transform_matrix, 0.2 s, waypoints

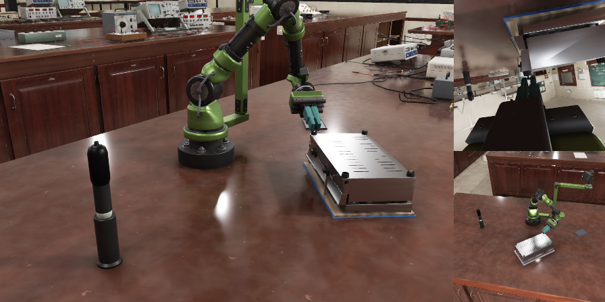R 275 150 124, 63 -64 -44, 71 71 0, 6. Camera 789 -906 479, -58 74 -35, 79 62 0
matrix: -0.310 0.709 0.634 0.275 0.314 0.706 -0.635 0.150 -0.897 0.002 -0.441 0.124; gripper: 0.006

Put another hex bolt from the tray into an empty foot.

matrix: -0.275 0.708 0.650 0.273 0.281 0.706 -0.650 0.152 -0.920 0.004 -0.393 0.123; gripper: 0.000
